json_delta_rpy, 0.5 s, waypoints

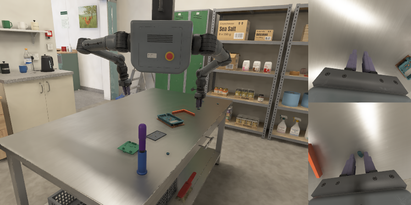R 548 -256 33, 0 -1 -100, 86 -51 0, 28. L 382 341 142, 13 -16 -98, -17 -98 13, 20. Base. Camera -1152 -185 561, 94 18 -29, 20 -98 3

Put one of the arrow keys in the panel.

{"right": {"position": {"x": 3.5, "y": -1.0, "z": -11.3}, "rotation": {"roll": -0.1, "pitch": -0.1, "yaw": 20.5}}, "left": {"position": {"x": 0.1, "y": 0.0, "z": 0.0}}}
